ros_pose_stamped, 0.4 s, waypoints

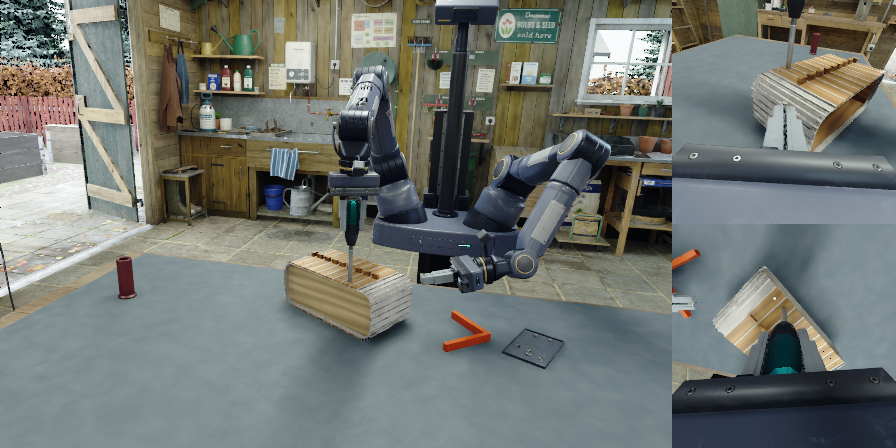R 579 -223 266, 2 1 -100, 36 -93 0, 31. L 543 -46 138, 24 -95 -19, -97 -24 -1, 2. Base. Camera 1608 -47 567, -94 -20 -28, -21 98 3
right_pose: {position: {x: 0.5794, y: -0.2233, z: 0.2664}, orientation: {x: -0.983, y: -0.184, z: -0.009, w: 0.004}}
right_gripper: {position: 0.0307}
left_pose: {position: {x: 0.5427, y: -0.0461, z: 0.1382}, orientation: {x: 0.605, y: -0.477, z: 0.503, w: 0.391}}
left_gripper: {position: 0.0018}
base: {forward: 0.0000, left: 0.0000, turn_left: 0.000}

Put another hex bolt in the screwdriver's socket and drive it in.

right_pose: {position: {x: 0.5790, y: -0.2231, z: 0.2616}, orientation: {x: -0.983, y: -0.181, z: -0.010, w: 0.004}}
right_gripper: {position: 0.0000}
left_gripper: {position: 0.0000}
